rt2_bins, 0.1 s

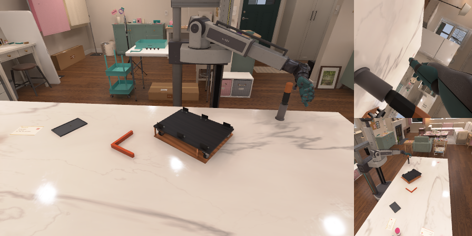R 504 501 140, 54 -79 -28, 81 58 -8, 0, tips 64 96 79, 24 88 110, 5 92 116, -14 87 111, -33 76 96. Base. Camera 1474 -27 573, -85 -8 -52, -9 100 -1

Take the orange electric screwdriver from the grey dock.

0 128 128 128 128 128 128 255 128 128 128 128 128 128 128 128 128 128 128 128 128 128 128 128 128 128
